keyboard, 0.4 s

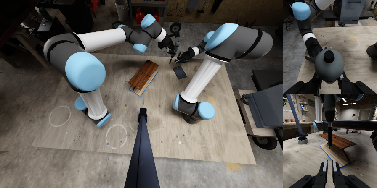R 325 677 596, -89 19 -42, -43 -1 90, 10. L 239 523 558, 74 67 -4, -8 3 -100, 31. Camera 839, 0 93 37, 100 0 0

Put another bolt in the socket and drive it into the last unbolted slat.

R> a66 r23 w36 i5 q11 l5 L> a78 f1 s12 e9 x21
